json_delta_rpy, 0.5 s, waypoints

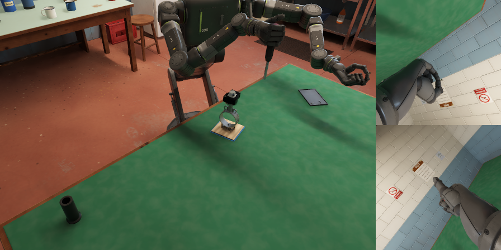R 610 87 459, 59 81 7, 80 -59 11, 0, tips 66 95 80, 22 39 69, 5 36 66, -11 35 65, -29 46 73. L 707 442 271, 77 29 57, -58 -6 81, 0, tips 18 -41 105, 19 -54 107, 7 -44 68, -10 -41 61, -21 -40 55. Base. Camera 1429 -578 835, -73 24 -64, 31 95 0

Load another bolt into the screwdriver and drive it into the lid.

{"right": {"position": {"x": -0.2, "y": 0.1, "z": 0.7}, "rotation": {"roll": -0.3, "pitch": 0.2, "yaw": 0.0}, "thumb": {"thumb_x": -2.4, "thumb_y": 0.8, "thumb_z": 0.2}, "index": {"index_x": 0.1, "index_y": 1.2, "index_z": -3.8}, "middle": {"middle_x": 0.1, "middle_y": 3.4, "middle_z": -4.3}, "ring": {"ring_x": -0.5, "ring_y": 2.6, "ring_z": -3.0}, "little": {"little_x": -0.1, "little_y": 0.5, "little_z": -0.2}}, "left": {"position": {"x": 6.9, "y": -131.6, "z": 14.3}, "rotation": {"roll": 30.4, "pitch": -7.7, "yaw": -19.6}, "thumb": {"thumb_x": 0.0, "thumb_y": -0.7, "thumb_z": -0.4}, "index": {"index_x": 0.0, "index_y": 0.8, "index_z": -0.4}, "middle": {"middle_x": 0.0, "middle_y": -0.1, "middle_z": 0.2}, "ring": {"ring_x": -0.1, "ring_y": 0.0, "ring_z": 0.0}, "little": {"little_x": -0.5, "little_y": 0.0, "little_z": -0.5}}, "base": {"forward": 0.1, "left": -0.1, "turn_left": 0.0}}
